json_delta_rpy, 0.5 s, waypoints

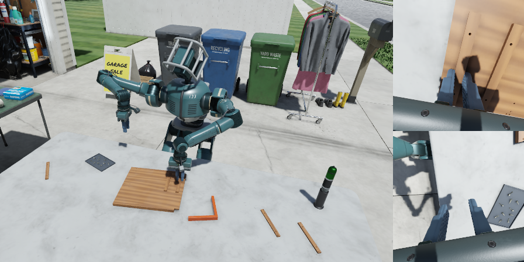R 351 -270 156, 0 0 -100, 98 18 0, 34. L 523 122 28, 0 0 -100, 17 -99 0, 14. Base. Camera 1507 449 930, -83 -21 -51, -27 96 4

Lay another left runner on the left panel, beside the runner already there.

{"right": {"position": {"x": 0.4, "y": 0.0, "z": -0.1}}, "left": {"position": {"x": 0.5, "y": -0.6, "z": -1.9}, "rotation": {"roll": 0.0, "pitch": -0.1, "yaw": 0.0}, "grip": 0.26}}
